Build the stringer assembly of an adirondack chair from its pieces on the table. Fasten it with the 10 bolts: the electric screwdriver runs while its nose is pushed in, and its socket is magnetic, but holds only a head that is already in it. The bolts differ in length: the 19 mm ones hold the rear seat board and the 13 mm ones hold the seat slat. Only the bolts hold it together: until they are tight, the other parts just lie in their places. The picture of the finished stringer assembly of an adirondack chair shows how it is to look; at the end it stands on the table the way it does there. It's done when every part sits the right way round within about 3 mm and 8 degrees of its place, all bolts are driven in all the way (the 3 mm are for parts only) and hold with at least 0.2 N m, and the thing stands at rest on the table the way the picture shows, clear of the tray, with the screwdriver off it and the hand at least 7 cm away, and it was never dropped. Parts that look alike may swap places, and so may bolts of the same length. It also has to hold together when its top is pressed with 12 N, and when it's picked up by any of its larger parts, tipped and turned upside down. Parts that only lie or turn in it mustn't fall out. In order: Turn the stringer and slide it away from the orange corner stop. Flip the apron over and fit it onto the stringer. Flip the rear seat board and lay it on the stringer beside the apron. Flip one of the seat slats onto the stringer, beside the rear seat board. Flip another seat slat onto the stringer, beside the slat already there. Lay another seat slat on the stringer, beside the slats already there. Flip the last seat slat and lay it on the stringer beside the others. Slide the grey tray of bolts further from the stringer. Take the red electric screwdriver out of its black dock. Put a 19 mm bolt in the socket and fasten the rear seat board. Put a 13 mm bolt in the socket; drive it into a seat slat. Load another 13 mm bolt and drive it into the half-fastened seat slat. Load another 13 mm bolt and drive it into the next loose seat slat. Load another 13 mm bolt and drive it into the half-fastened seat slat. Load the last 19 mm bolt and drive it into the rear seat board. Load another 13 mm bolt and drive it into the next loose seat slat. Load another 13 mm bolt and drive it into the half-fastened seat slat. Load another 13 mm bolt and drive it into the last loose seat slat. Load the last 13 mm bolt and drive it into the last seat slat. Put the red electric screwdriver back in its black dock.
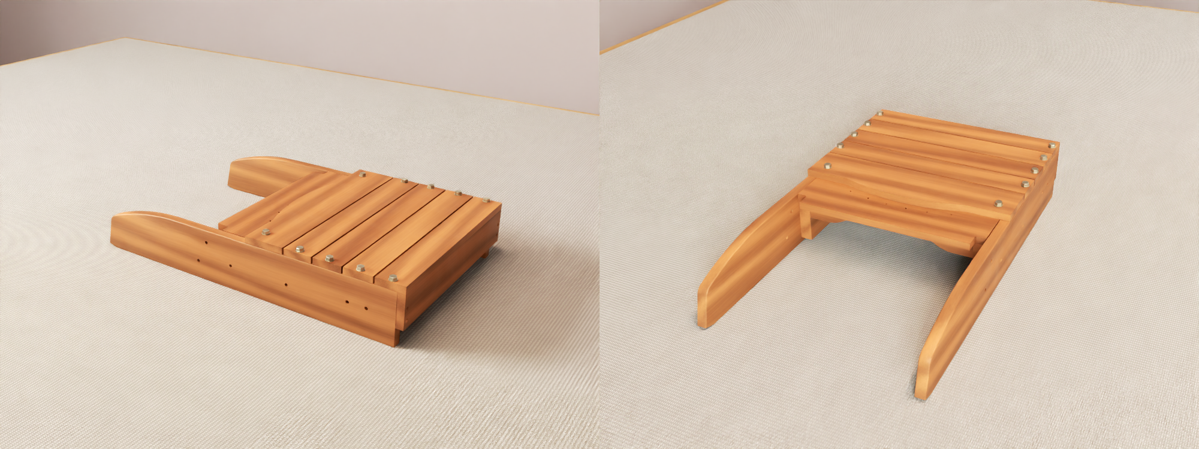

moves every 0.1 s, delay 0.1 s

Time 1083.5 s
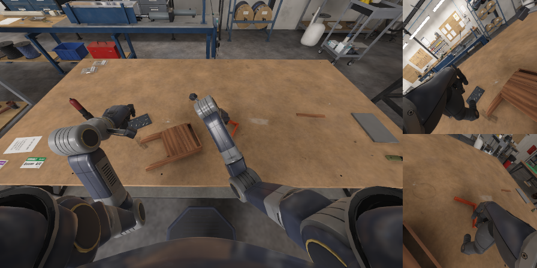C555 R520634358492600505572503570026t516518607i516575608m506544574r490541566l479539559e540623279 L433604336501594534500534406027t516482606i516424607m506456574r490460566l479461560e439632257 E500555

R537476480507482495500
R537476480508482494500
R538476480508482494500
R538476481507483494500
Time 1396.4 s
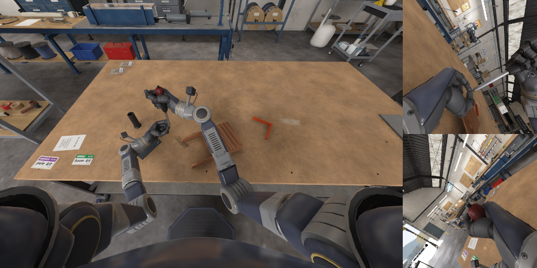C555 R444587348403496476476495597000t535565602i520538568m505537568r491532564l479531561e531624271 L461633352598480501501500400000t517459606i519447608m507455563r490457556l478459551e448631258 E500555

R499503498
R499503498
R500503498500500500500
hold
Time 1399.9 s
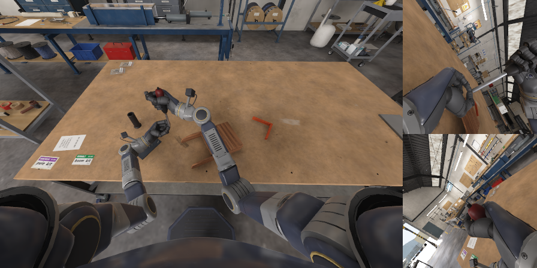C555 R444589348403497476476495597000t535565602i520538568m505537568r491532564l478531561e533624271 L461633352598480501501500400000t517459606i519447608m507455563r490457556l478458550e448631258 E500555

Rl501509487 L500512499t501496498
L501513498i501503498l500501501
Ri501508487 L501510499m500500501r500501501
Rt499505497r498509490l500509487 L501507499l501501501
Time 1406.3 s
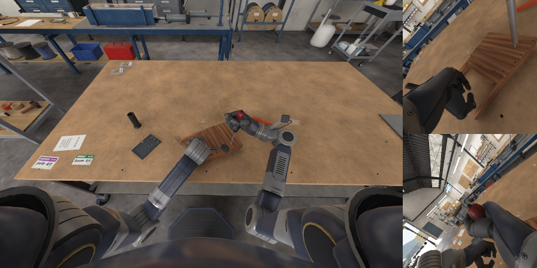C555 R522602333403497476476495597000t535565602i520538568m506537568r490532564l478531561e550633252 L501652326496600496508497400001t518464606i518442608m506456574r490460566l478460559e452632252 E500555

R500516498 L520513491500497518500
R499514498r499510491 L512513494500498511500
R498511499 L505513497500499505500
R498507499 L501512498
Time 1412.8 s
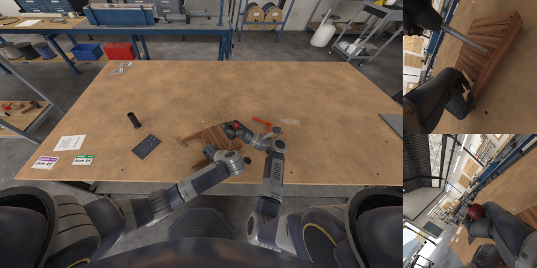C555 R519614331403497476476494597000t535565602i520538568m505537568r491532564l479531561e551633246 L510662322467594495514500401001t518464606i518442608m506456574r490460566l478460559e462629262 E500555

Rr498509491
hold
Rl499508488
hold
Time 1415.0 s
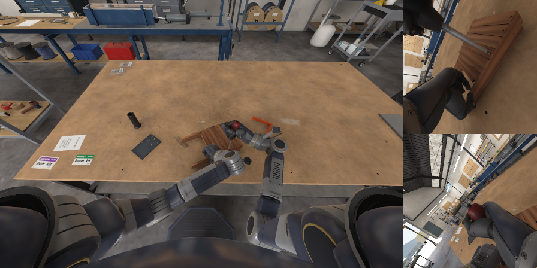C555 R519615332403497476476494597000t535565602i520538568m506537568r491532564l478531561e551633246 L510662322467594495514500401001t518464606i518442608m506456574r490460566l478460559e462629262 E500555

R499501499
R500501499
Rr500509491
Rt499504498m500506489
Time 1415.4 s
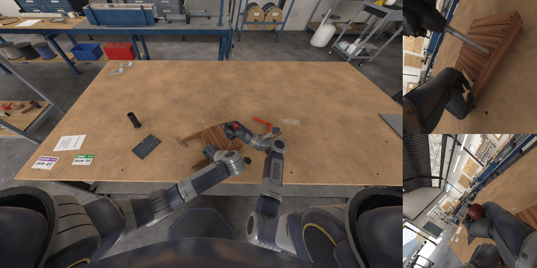C555 R519616332403497476476494597000t535565602i520538568m505537568r491532564l478531561e551633246 L510662322467594495514500401001t518464606i518442608m506456574r490460566l478460559e462629262 E500555

R499499499
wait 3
Rl500508487
R499500499r499509491
hold
R499500498
R499500498
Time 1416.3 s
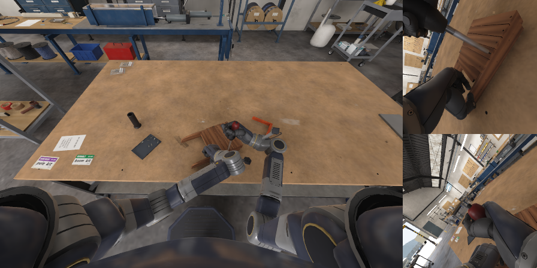C555 R519616332403497476476494597000t535565602i520538568m505537568r491532564l478531561e551633246 L510662322467594495514500401001t518464606i518442608m506456574r490460566l478460559e462629262 E500555

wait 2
Rr498509490
Rt498504497
hold
R499500499
R499502499
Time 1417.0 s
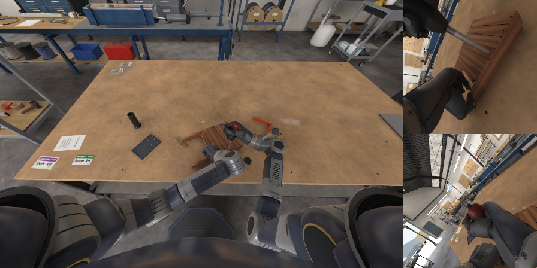C555 R519616331403497476476494597000t535565602i520538568m505537568r490532564l478531561e551633246 L510662322467594495514500401001t518464606i518442608m506456574r490460566l478460559e462629262 E500555

R499503499m501506489
R499502499
R499502499t499504498r499510491
R500503499500500500500m500506489 L499500499
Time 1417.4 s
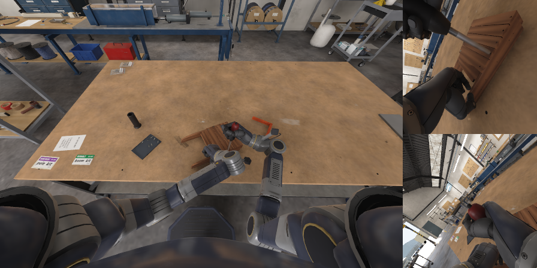C555 R519617332403497476476494597000t535565602i520538568m506537568r490532564l478531561e551633246 L510662322467594495514500401001t518464606i518442608m506456574r490460566l478460559e462629262 E500555

R500504499l500509488
hold
R500503500
R500503500
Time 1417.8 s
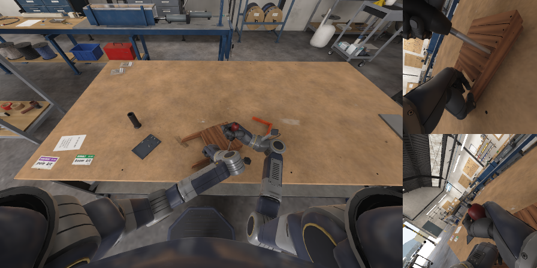C555 R519618332403498476476494597000t535565602i520538568m506537568r491532564l478531561e551633246 L510662322467594495514500401001t518464606i518442608m506456574r490460566l478460559e463629262 E500555

hold
R500503499
hold
R500503500
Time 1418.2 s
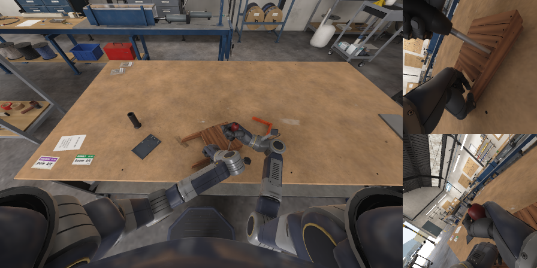C555 R519618332403498476476494597000t535565602i520538568m506537568r491532564l478531561e551633246 L510662322467594495514500401001t518464606i518442608m506456574r490460566l478460559e463629263 E500555

Rm499506489
R500503499
hold
Rr499509491
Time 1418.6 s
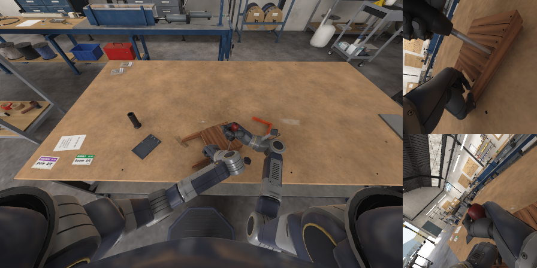C555 R519618332403498476476494597000t535565602i520538568m505537568r491532564l478531561e551633246 L510662323467594495514500401001t518464606i518442608m506456574r490460566l478460559e463629263 E500555

hold
R500503500t499505497
Rm500506489
R500503499
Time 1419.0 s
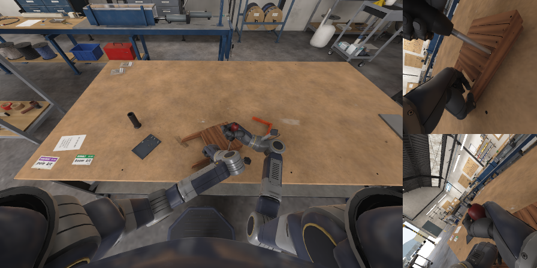C555 R519619332403498476476494597000t535565602i520538568m505537568r491532564l478531561e551633246 L510662322467594495514500401001t518464606i518442608m506456574r490460566l478460559e463629263 E500555

hold
hold
Rl500509487
R500503500
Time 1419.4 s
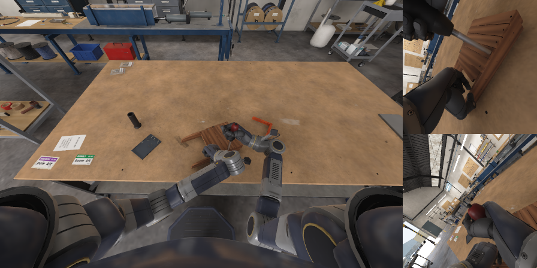C555 R519619332403498476476494597000t535565602i520538568m505537568r491532564l478531561e551633246 L510662322467594495514500401001t518464606i518442608m506456574r490460566l478460559e463629263 E500555

hold
R500503499
hold
hold
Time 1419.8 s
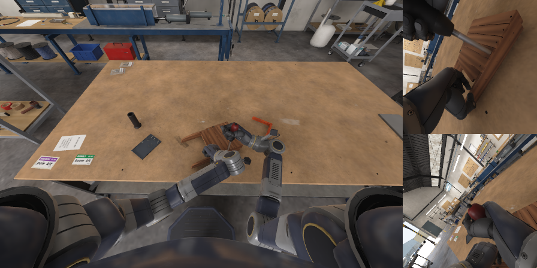C555 R519619332403498476476494597000t535565602i520538568m505537568r491532564l478531561e551633246 L510662323467594495514500401001t518464606i518442608m506456574r490460566l478460559e463629263 E500555

R501503499
hold
R500503500
R500503500
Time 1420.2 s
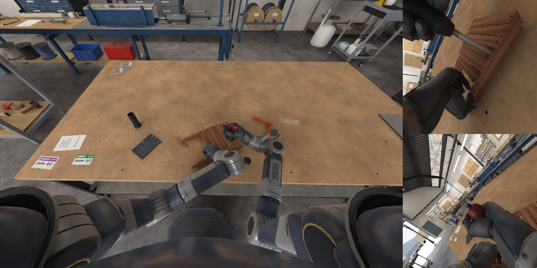C555 R519619332403498476476494597000t535565602i520538568m505537568r491532564l478531561e551633246 L510662322467594495514500401001t518464606i518442608m506456574r490460566l478460559e463629263 E500555

hold
hold
R500503499
hold
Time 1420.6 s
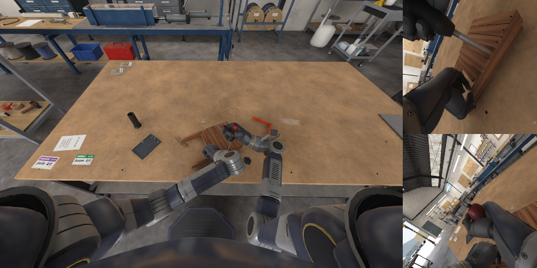C555 R519619332403498476476494597000t535565602i520538568m505537568r491532564l478531561e551633246 L510662323467594495514500401001t518464606i518442608m506456574r490460566l478460559e463629263 E500555

R500503499
hold
R500504500
hold
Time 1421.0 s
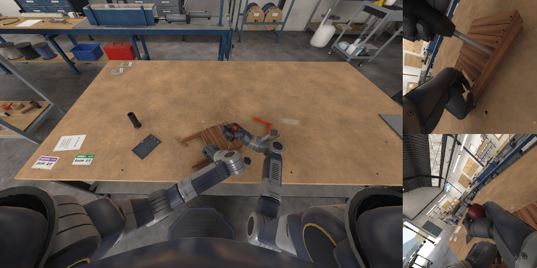C555 R519619332403498476476494597000t535565602i520538568m505537568r491532564l478531561e551633246 L510662322467594495514500401001t518464606i518442608m506456574r490460566l478460559e463629263 E500555

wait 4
Ri500508487
hold
hold
hold
Ri501508487e505500498
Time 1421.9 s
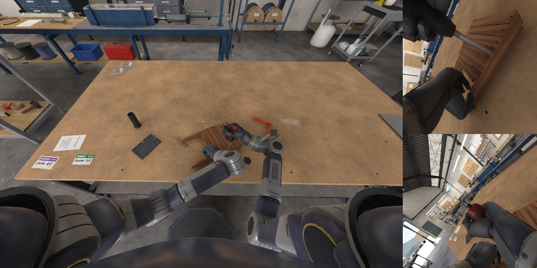C555 R519620332403498476476494597000t535565602i520538568m505537568r491532564l478531561e551633246 L510662323467594495514500401001t518464606i518442608m506456574r490460566l478460559e463629263 E500555

L499499500
R501502499 L496496500
R501502500 L492493499
R502500500500500502500 L486489499
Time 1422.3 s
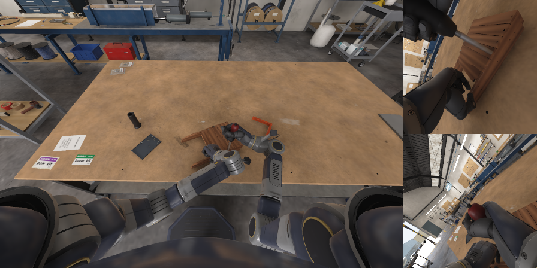C555 R519619332403498476476494597000t535565602i520538568m505537568r491532564l478531561e552633246 L509661323467594495514500401001t518464606i518442608m506456574r490460566l478460559e462629262 E500555

R504498501499500503500 L480485500
R508498503498500506500l501509487 L473485503500500499500
R513498505497500509500 L467487506500501498500
R515498506496500510500 L461492510500501497500
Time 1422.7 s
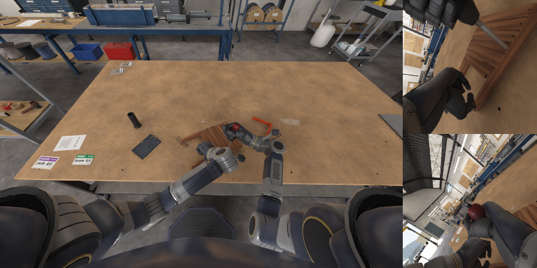C555 R521618333403493476476495597000t535565602i520538568m505537568r491532564l478531561e552633247 L501655323467594495514500401001t518464606i518442608m506456574r490460566l478460559e458631259 E500555

R516498506495500511500 L457496513500501497500
R517499506495500512500i502508487 L455499515500501497500
R517500506496500512500 L454501516501501496500
R516501505496500511500l500509488 L453501516501502496500
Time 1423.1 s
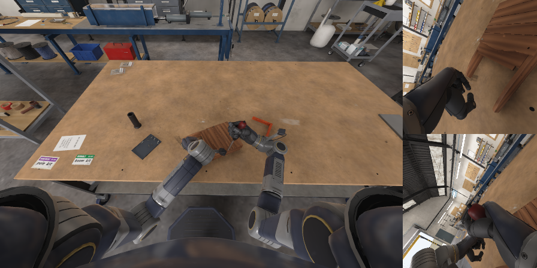C555 R528616336406476477477498597000t535565602i520538568m505537568r491532564l479531561e553633250 L483653328472596495512499401001t518464606i518442608m506456574r490460566l478460559e451633251 E500555

R514501505496500509500 L453500516501502496500
R509502503497500506500 L453500516501501496500
R504501501 L453501516501501496500
R501499500500500502500t499504496 L454501516501502495500
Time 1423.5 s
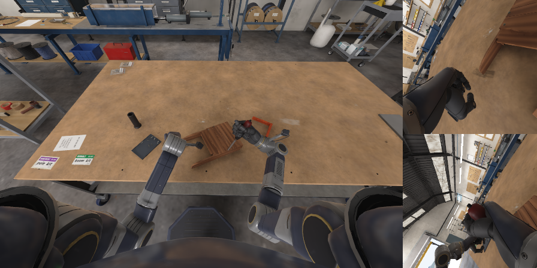C555 R534615338409464478477500597000t535565602i520538568m505537568r491532564l479531561e553633253 L462654336478598497510499400001t518464606i518442608m506456574r490460566l478460559e448633244 E500555

R500496499500500501500 L454500516501502495500
R496491497501500497500i501508487 L453500516501501496500
R490485495503500494500r500510491 L453501516501501496500
R483483492505500489500t499504498 L453500516500501496500
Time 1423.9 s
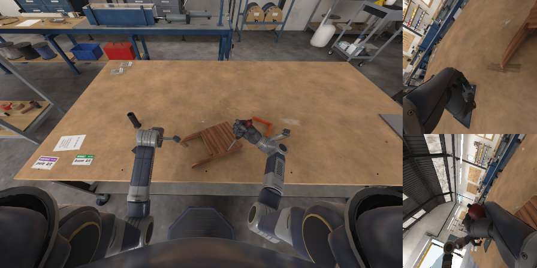C555 R534614338409464478477500597000t535566601i520538568m505537568r491532564l479531561e553633253 L442654343485599498507499400001t518464606i518442608m506456574r490460566l478460559e448633246 E500555

R478483490506500486500 L453500516500501496500
R477482489506500485500 L453501516501502496500
R478483490506500485500t499504498m501506490 L453501516501502496500
R483487492505500488500r499510491 L454500516501501496500
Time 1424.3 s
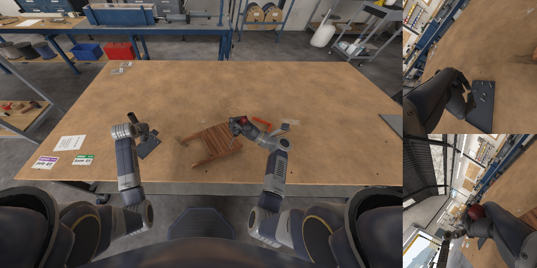C555 R525607334404483476476497597000t535566601i520538568m505537568r491532564l479531561e553633250 L422655350491600498505499400001t518464606i518442608m506456574r490460566l478460559e446632256 E500555

R489492494504501492500t499504498 L455500515501501496500
R495496496 L458500514501501496500
R499498498m500506490r498509491l499508488 L464500512501501497500
L474499508501501498500
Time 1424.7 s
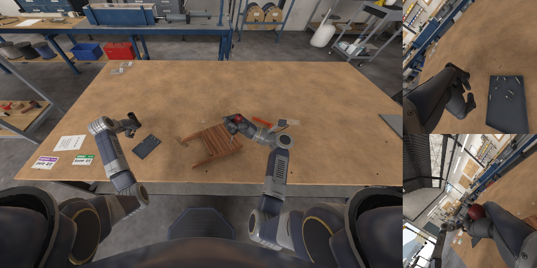C555 R519604331403497476476494597000t535565602i520538568m506537568r491532564l479531561e553633248 L402656357498600499503499400001t518464606i518442608m506456574r490460566l478460559e439628268 E500555

L484499505
L493499502500500500500
hold
Rm499506490
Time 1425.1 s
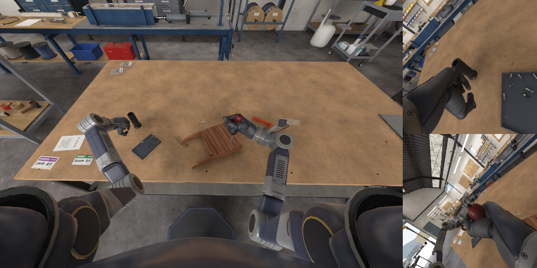C555 R520604331403497476476494597000t535565602i520538568m506537568r491532564l478531561e553633248 L394656360501600499502499400001t518464606i518442608m506456574r490460566l478460559e435625273 E500555

Rl500509487
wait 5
Rl501509487
hold
Ri500508487
Rm500506489
hold
hold
Ri501508487r500509491
hold
hold
hold
Rl500508487
Rm501506489
Ri502508487r499509491
hold
hold
hold
Rt498505498m500506489
hold
hold
Rr498509491
Rm499506489
hold
Rt499505496i501508487
hold
hold
hold
Rl499511487
hold
Rr499509491
Rm500506489
hold
hold
hold
hold
Rr500509490
hold
hold
Rm501506489
L503500497500496500500
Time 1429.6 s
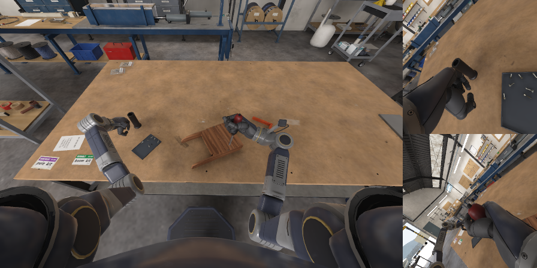C555 R520604331403497476476494597000t535565602i520538568m505537568r491532564l478531561e553633248 L394656360500600499502499400001t518464606i518442608m506456574r490460566l478460559e435625273 E500555

L506501494501490499500
L511502490501482499500
Rr499510491 L517502486500475498500
L521504483500469498500
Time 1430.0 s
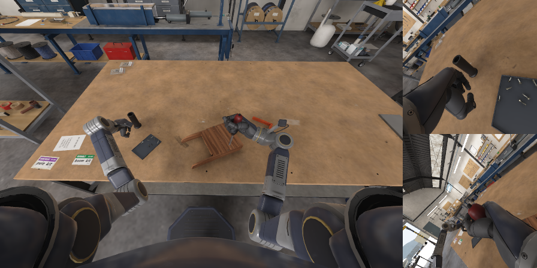C555 R520604331403497476476494597000t535565602i520538568m506537568r491532564l478531561e553633248 L398657357502600500522500402001t518464606i518442608m506456574r490460566l478460559e439627269 E500555

Rm500506489 L522505481501465498500
Rl499511486 L523505481501463498500
Rr498509491 L523505481501463498500
Rm499506489 L523505481502463498500
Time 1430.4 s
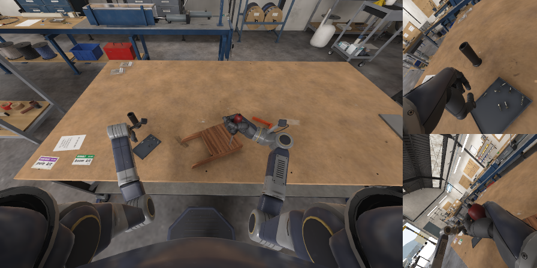C555 R519604331403496476476494597000t535565602i520538568m506537568r491532564l478531561e552633248 L407659349504600503568500427001t518464606i518442608m506456574r490460566l478460559e447631258 E500555

L523505481502463499500
L522507481502464499500
L521509483502466499500
L517513486501473499500
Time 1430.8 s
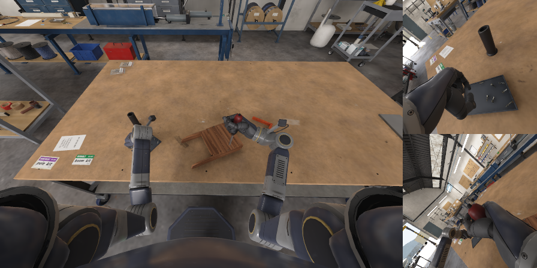C555 R519604331403496476476494597000t535565602i520538568m505537568r491532564l478531561e552633248 L417662341502599510596501473001t518464606i518442608m506456574r490460566l478460559e450632253 E500555

L513517489500480499500
L508517493500488499500
L503514497500495499500
Rr499510491 L501508498
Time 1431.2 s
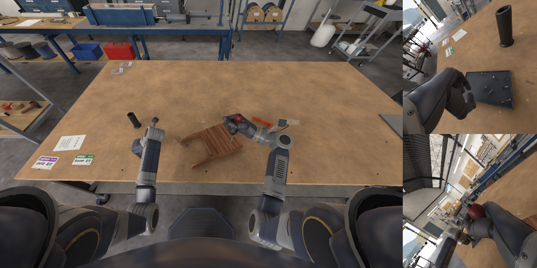C555 R519604331403496476476494597000t535565602i520538568m505537568r491532564l478531561e552633248 L421668337500599512600501498001t518464606i518442608m506456574r490460566l478460559e451632254 E500555

hold
Rm500506490 L500500499
hold
hold
hold
Rt498504497
hold
hold
Rm501506489
Rr500510491
hold
Rl500511486
hold
Rt499504498r499509491
Rm500506489
hold
hold
Rm499506490r498509491
Rl499511486
hold
Ri501508487
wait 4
Rl499511487
Rm500506489
Rr499509491
hold
hold
Rt499505497
hold
Rr500509491
hold
Rm501506489
hold
hold
L500500500
L500501503
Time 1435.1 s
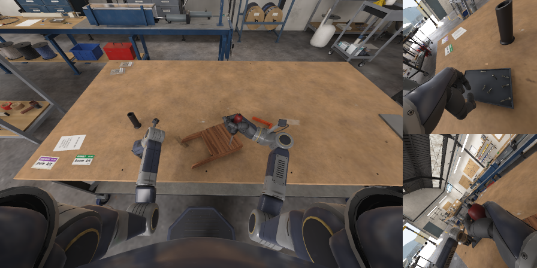C555 R519604331403496476476494597000t535565602i520538568m506537568r491532564l478531561e552633248 L421670337500599511600500499001t518464606i518442608m506456574r490460566l478460559e451632254 E500555

Rr499509491 L501502507
Rm500506489 L501505512
L501507515
L501508513
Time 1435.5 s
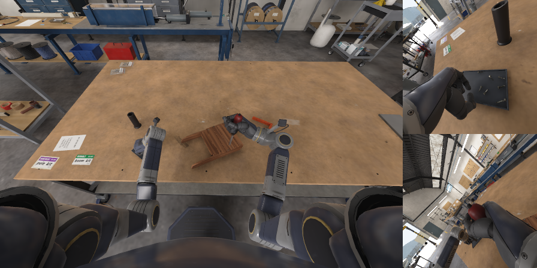C555 R519604331403496476476494597000t535565602i520538568m506537568r491532564l478531561e552633248 L422671341500599511600500499001t518464606i518442608m506456574r490460566l478460559e452632257 E500555

L501508508
Rm499506489r498509491 L500507504
L500506501
L500504499
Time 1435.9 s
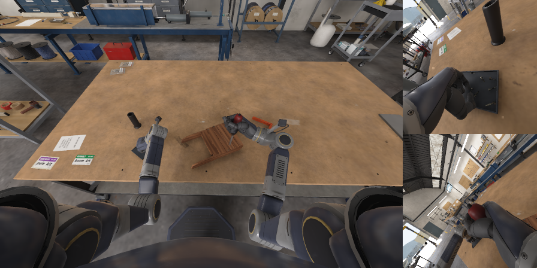C555 R519604331403496476476494597000t535565602i520538568m506537568r491532564l478531561e552633248 L422675345500599511600500498001t518464606i518442608m506456574r490460566l478460559e452631260 E500555

Rt499505496
L500503499
Rl499511486 Lt500500501
hold
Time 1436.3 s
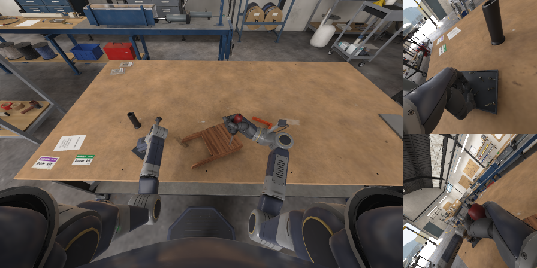C555 R519604332403496476476494597000t535566601i520538568m505537568r490532564l478531561e552633248 L422676346500599512600500499000t517464606i519442607m506456574r490460566l478460559e452631261 E500555

Lt500501501
Rr499509491 Lt500499501i500501501
Rm500506490 Lt500499500i500501500m500500499
Rt499504498 Lt501497499i501503499m500500497r500500498l501500498
Lt501495498i501504498r500500497
Lm500500497l501499497
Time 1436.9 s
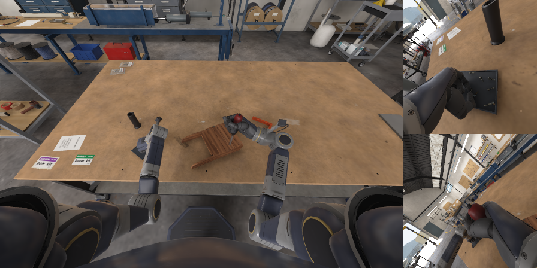C555 R519604332403496476476494597000t535566602i520538568m505537568r491532564l478531561e552633248 L422676346500599512600500499000t518463605i519444607m506456573r490460565l479460558e452631261 E500555

Rr500509491 Li500503499m500500497r500500497
Rm501506489 Lt500498500m500500497r500500497l500500498
Lm500500497l500500498
Li500502500m500500497r500500497l500500498
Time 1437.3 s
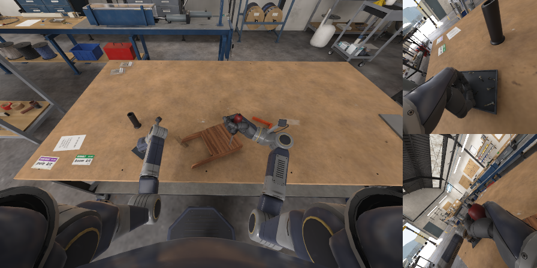C555 R519604331403496476476494597000t535565602i520538568m506537568r491532564l478531561e552633248 L422676346500599512600500499000t518460604i519446606m506456569r490460561l479460555e452631261 E500555

Lt500497499i500503499m500500497l500499498
Lm500500497r500499497l500499498
Lm500500497l500499498
Lr500499498l500499498
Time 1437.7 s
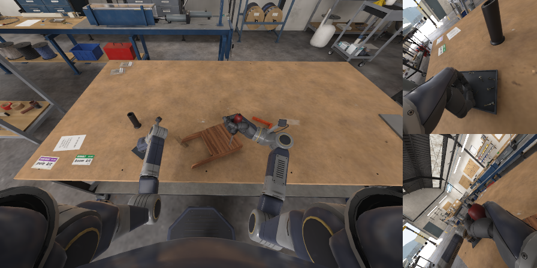C555 R519604331403496476476494597000t535565602i520538568m506537568r491532564l478531561e552633248 L422676346500599512600500498000t518460605i519446606m506456565r490459558l478459553e452631261 E500555

Rm500506490r499509490 Lm500499498r500499498
L500500497
L500499497r500499499
Rm499506489 L500496498r500498499
Rr498509491 L500492499
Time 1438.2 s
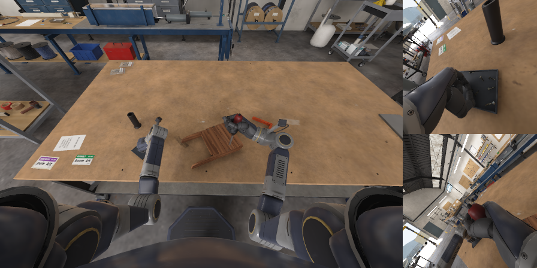C555 R519604331403496476476494597000t535565602i520538568m506537568r491532564l478531561e552633248 L422676345500599511600500499000t518460605i519446606m506455563r490458556l478458551e452631260 E500555

L500491500t500497499
L500493500
L500495499
Li501504499
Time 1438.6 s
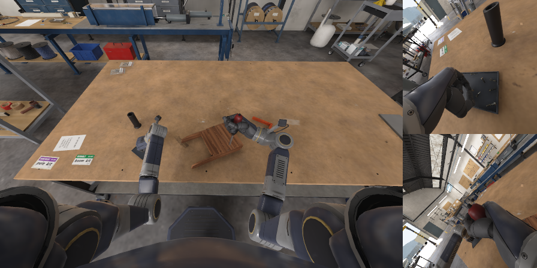C555 R519604331403496476476494597000t535565602i520538568m505537568r490532564l478531561e552633248 L422673345500599511600500499000t518459605i519446606m506455563r490457556l478458551e452631261 E500555

hold
Lt500497499
Rr499510491 Lt500496498
Li500504498
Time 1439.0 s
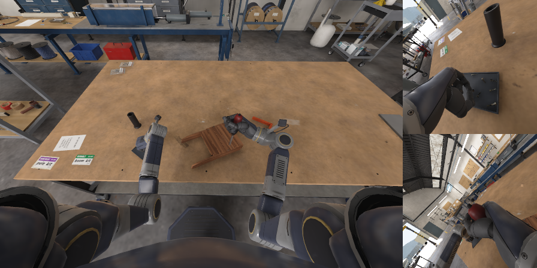C555 R519604331403496476476494597000t535565602i520538568m505537568r490532564l478531561e552633248 L422672345500599511600500499000t518460605i519447607m506455563r490457556l478458551e452631261 E500555

Rm500506490
hold
L499497499501501500500t501495498
L499495499503502500500
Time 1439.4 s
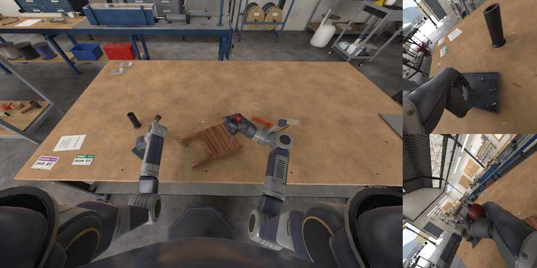C555 R519604331403496476476494597000t535565602i520538568m505537568r491532564l478531561e552633248 L422672345500599511600500499000t518460605i519447607m506455563r490457556l478458551e452631261 E500555

L499493498505504500500
Rm501506489 L499491498506506499500
Rr500510491 L499488498507507498500
L499486498509508498500
